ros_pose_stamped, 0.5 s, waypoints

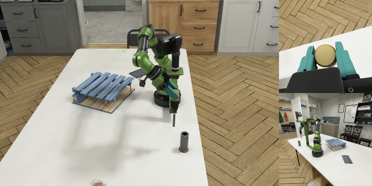R -30 441 318, -70 8 -71, 11 99 0, 36. Camera 27 1501 971, 8 -85 -52, -100 -8 -3
pose: {position: {x: -0.0301, y: 0.4410, z: 0.3185}, orientation: {x: -0.050, y: -0.924, z: -0.022, w: 0.378}}
gripper: {position: 0.0358}

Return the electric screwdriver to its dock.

pose: {position: {x: -0.0826, y: 0.4458, z: 0.2802}, orientation: {x: 0.004, y: -0.926, z: 0.001, w: 0.379}}
gripper: {position: 0.0001}
